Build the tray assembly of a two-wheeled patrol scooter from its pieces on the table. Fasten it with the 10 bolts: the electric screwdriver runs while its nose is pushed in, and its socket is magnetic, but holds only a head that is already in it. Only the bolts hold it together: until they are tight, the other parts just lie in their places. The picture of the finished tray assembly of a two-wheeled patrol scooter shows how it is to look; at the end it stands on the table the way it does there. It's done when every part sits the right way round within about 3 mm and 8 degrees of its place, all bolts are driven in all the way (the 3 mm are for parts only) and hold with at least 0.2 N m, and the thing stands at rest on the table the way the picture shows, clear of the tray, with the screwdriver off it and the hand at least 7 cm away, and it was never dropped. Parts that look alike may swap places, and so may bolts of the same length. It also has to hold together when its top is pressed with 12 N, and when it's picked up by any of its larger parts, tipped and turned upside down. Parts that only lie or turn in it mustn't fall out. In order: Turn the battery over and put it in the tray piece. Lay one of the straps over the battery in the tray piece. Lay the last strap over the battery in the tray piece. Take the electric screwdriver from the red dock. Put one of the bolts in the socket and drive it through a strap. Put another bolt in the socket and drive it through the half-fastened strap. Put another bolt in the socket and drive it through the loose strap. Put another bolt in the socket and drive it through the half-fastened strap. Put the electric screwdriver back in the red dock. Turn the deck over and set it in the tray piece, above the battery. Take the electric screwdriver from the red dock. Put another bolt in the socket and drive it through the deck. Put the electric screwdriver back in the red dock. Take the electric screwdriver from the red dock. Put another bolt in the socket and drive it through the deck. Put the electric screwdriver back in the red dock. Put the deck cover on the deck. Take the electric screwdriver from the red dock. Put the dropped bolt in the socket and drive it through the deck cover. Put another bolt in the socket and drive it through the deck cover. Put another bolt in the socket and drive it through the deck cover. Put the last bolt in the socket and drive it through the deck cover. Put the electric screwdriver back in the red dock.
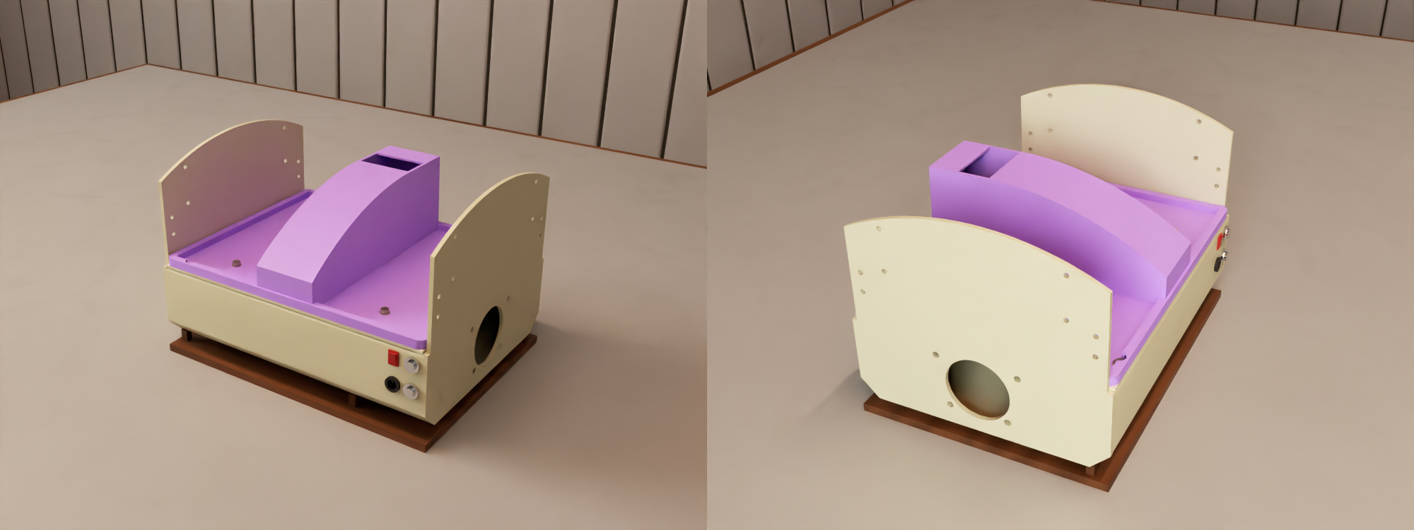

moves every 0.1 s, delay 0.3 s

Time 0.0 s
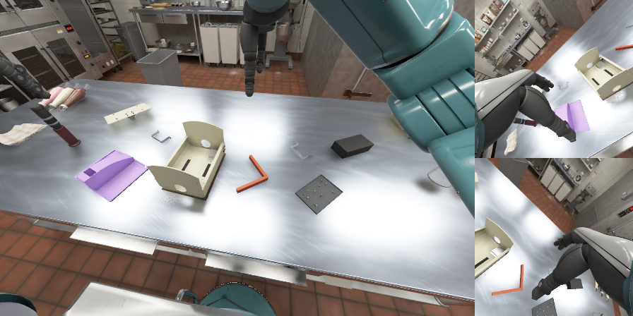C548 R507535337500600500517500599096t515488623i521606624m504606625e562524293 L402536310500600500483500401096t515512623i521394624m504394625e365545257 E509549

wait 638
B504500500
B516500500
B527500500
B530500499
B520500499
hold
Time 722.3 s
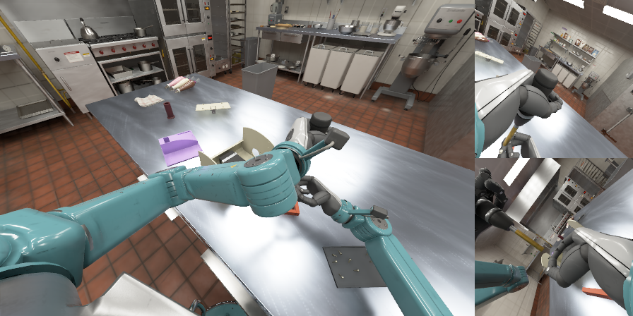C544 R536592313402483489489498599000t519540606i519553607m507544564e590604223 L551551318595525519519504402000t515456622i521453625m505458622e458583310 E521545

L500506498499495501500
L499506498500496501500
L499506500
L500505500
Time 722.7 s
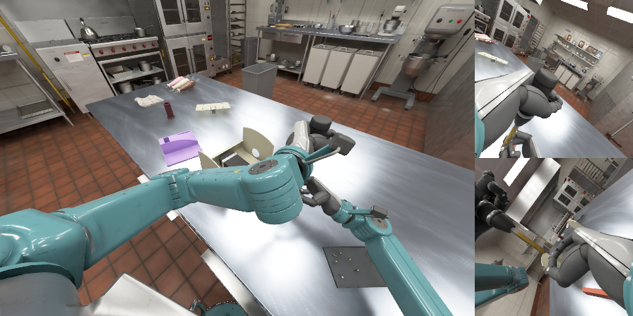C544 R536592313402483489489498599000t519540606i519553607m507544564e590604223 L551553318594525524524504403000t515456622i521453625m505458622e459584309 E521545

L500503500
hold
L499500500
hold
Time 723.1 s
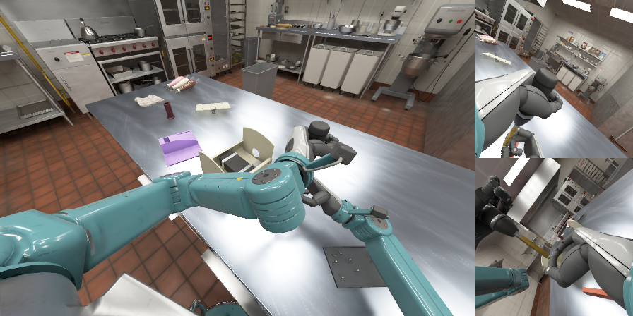C544 R536592313402483489489498599000t519540606i519553607m507544564e590604223 L551555318593526527526504404000t515456622i521453625m505458622e460586308 E521545

hold
L499499499
hold
L500500499
L501500499
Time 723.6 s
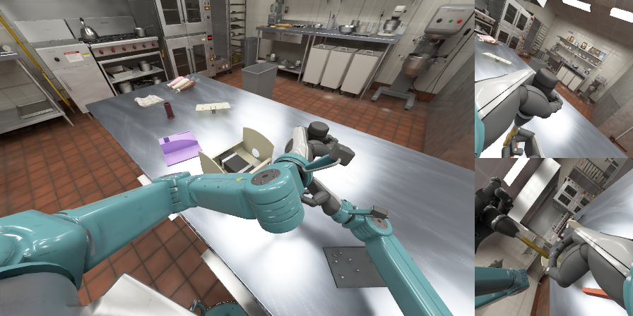C544 R536592313402483489489498599000t519540606i519553607m507544564e590604223 L551556318593526527526504404000t515456622i521453625m505458622e459586307 E521545

L501500500
hold
L500500501
hold
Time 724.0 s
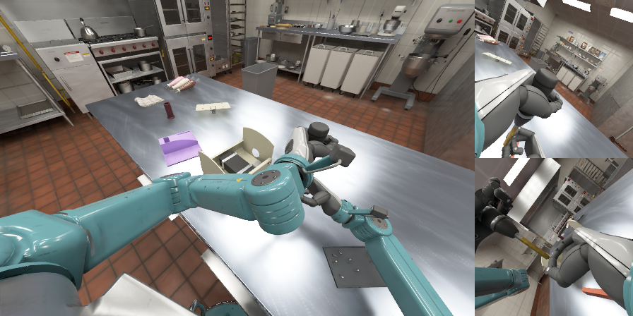C544 R536592313402483489489498599000t519540606i519553607m507544564e590604223 L551556318593526527526504404000t515456622i521453625m505458622e460586307 E521545

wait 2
L499499500
hold
L499499499
hold
L500500499
L501501499
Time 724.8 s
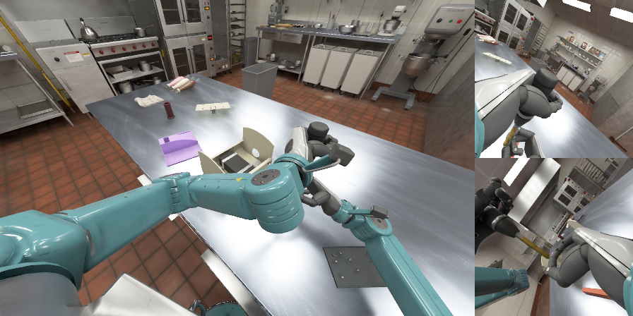C544 R536592313402483489489498599000t519540606i519553607m507544564e590604223 L551556318593526527526504404000t515456622i521453625m505458622e459586307 E521545

hold
L501500501
R500499500t500503499 Le500498503
L500499501
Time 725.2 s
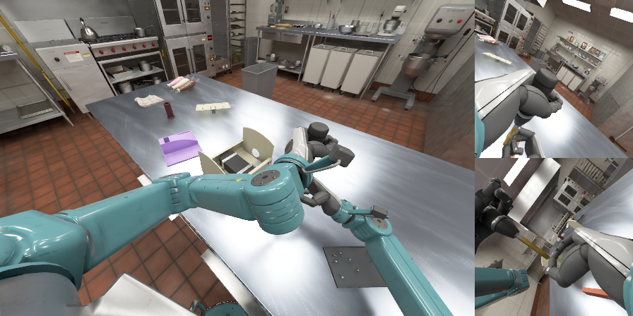C544 R536593313402483489489498599000t519540606i519553607m507544564e590604223 L551556318593526527526504404000t515456622i521453625m505458622e459586307 E521545

L499499501
L498499500
hold
L499500499
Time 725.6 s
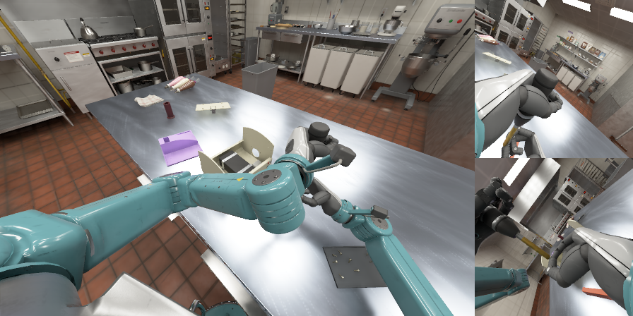C544 R536592313402483489489498599000t518540606i519553607m507544564e590604223 L551556318593526527526504404000t515456622i521453625m505458622e460585308 E521545

L500500499
L501500499
hold
L501500500
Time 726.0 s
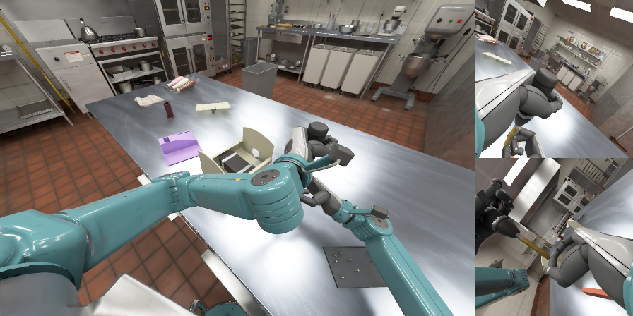C544 R536592313402483489489498599000t518541606i519553607m507544564e590604223 L550556318593526527526504404000t515456622i521453625m505458622e459586308 E521545

L500497500
L500492500
L500488501
L501487503
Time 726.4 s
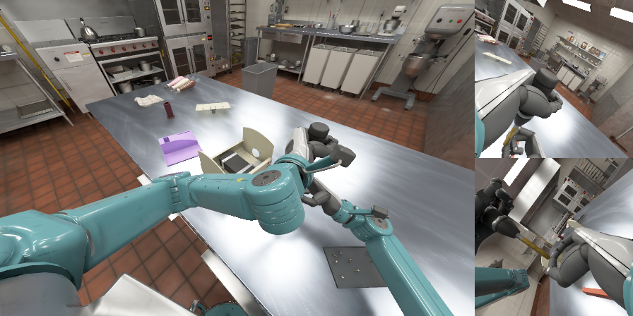C544 R536592313402483489489498599000t518541606i519553607m507544564e590604223 L551556318593526527526504404000t515456622i521453625m505458622e459586307 E521545

L501489503e503492504
hold
hold
R500501500
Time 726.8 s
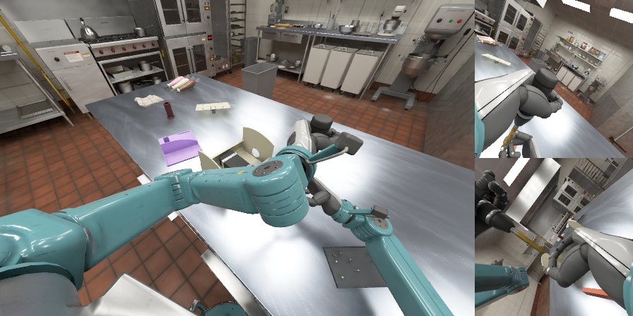C544 R536592313402483489489498599000t518541606i519553607m507544564e590604223 L551551319593526527526504404000t515456622i521453625m505458622e461584308 E521545

hold
hold
hold
hold
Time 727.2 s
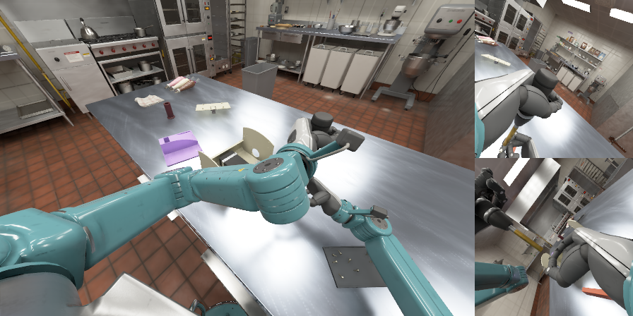C544 R536593313402483489489498599000t518541606i519553607m507544564e590604223 L551551319593526527526504404000t515456622i521453625m505458622e461583309 E521545

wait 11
Rt501503499
hold
hold
hold
hold
hold
hold
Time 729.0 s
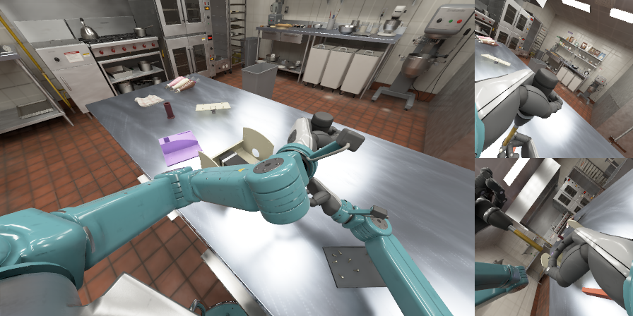C544 R536593313402483489489498599000t519541606i519553607m507544564e590604223 L551551319593526527526504404000t515456622i521453625m505458622e462583309 E521545

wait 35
L499500500
L499504498500502500500
L498507497500503500500
L498507497499503500500
L499506498499502500500
R500499500t500503498 L500506499
L500505500
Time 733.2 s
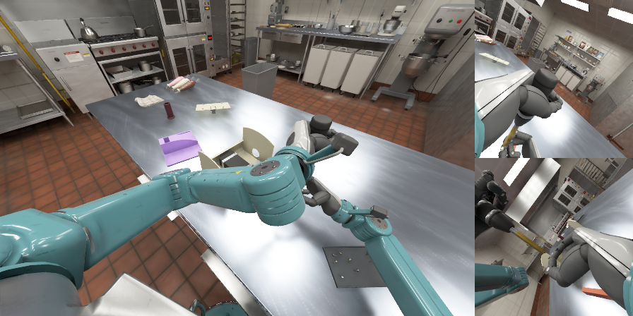C544 R536593313402483489489498599000t519541606i519553607m507544564e590604223 L551553318594525525524504403000t515456622i521453625m505458622e460584309 E521545

L500503501
hold
hold
L499500500
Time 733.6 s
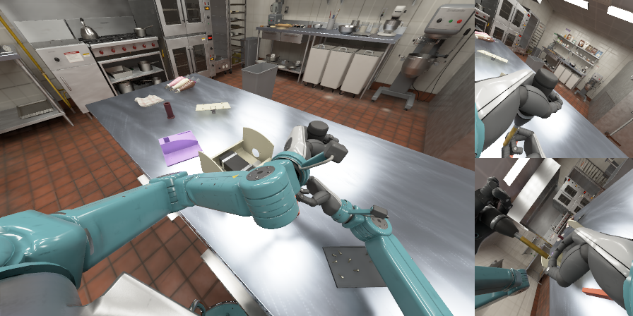C544 R536592313402483489489498599000t519541606i519553607m507544564e590604223 L551555317594525523522504403000t515456622i521453625m505458622e458586308 E521545

Li496534476
L499500499
L499500498
Le499498503
L501500499
hold
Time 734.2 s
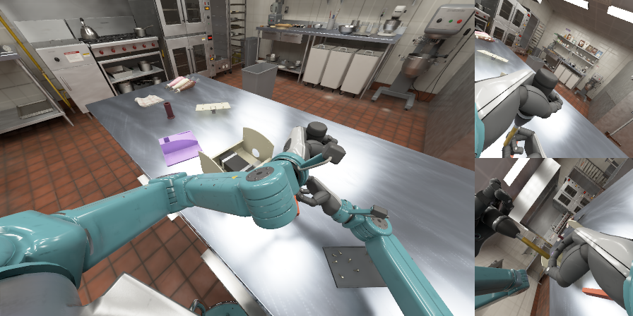C544 R536592313402483489489498599000t519541606i519553607m507544564e590604223 L550556318594525523523504403000t515456622i521453625m505458622e457586308 E521545

L501499500
L501499500
L500499501
hold
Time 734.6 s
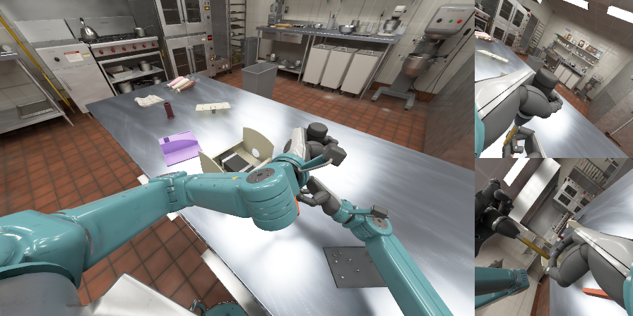C544 R536592313402483489489498599000t519541606i519553607m507544564e590604223 L550556317594525523523504403000t515456622i521453625m505458622e457586308 E521545

hold
L498500499
hold
hold
